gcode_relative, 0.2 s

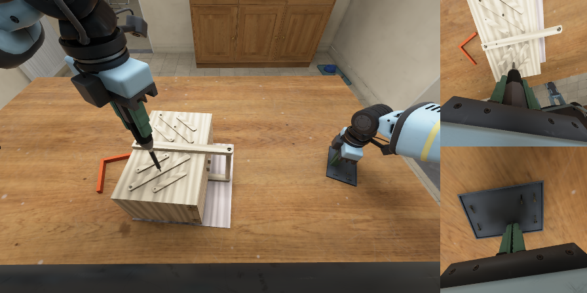R 544 -412 18, 0 0 -100, -94 35 0, 2. L 418 149 331, 0 0 -100, -51 -86 0, 29. Base. Camera 179 0 569, 62 0 -78, -1 -100 0

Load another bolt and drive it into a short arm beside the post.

T1 G91 G1 X1.0 Y-0.7 Z7.1 A0.0 B0.0 C0.0 S0.5
T2 G91 G1 X0.0 Y0.0 Z0.0 A0.0 B0.0 C0.0 S0.2
